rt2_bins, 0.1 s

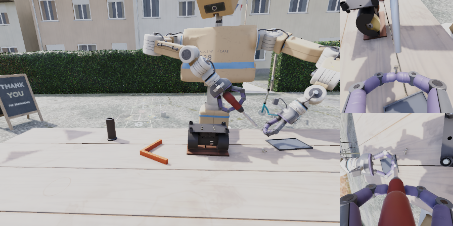R 388 101 167, -3 70 -72, 0 -72 -70, 23, tips 0 -20 130, 0 19 130. L 393 210 56, 5 -69 -72, -100 -1 -5, 0, tips 0 7 128, 0 -7 129. Base. Camera 1175 3 366, -93 -24 -28, -24 97 -2

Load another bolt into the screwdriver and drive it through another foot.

0 129 130 126 128 128 128 238 128 128 128 128 128 128 128 128 128 127 128 130 255 128 128 128 128 128 128 128 128 128
